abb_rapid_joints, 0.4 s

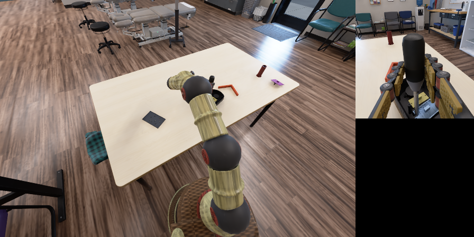R joints -10 43 21 65 -79 87 -51, 771 -149 183, 9 -98 -18, -100 -10 1, 36. Torso joints 71. Base. Camera 53 183 793, 58 -8 -81, -13 -99 0
MoveAbsJ [-9.6,42.8,21.2,64.9,-78.9,86.6,-51.1], vmax, fine, tool0;
g_MoveTo 35.6;
Set_torso [71.0];
Set_base [0.0,0.0,0.0];

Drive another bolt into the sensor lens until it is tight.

MoveAbsJ [-9.6,43.4,21.4,64.7,-79.1,86.5,-50.5], vmax, fine, tool0;
g_MoveTo 0.0;
Set_base [0.0,0.1,0.0];
